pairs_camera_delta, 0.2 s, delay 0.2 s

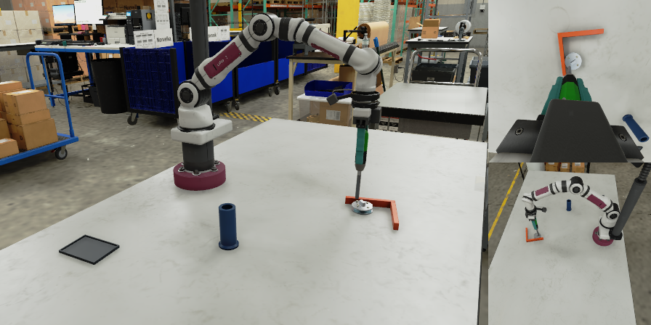R 308 -14 1034, 4 94 34, -43 33 -84, 27. Camera 504, -3 -94 -35

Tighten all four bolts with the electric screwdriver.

position x=+1 y=+9 z=+3 rotation rx=-0.1 ry=+0.1 rz=-0.2 grip=-27
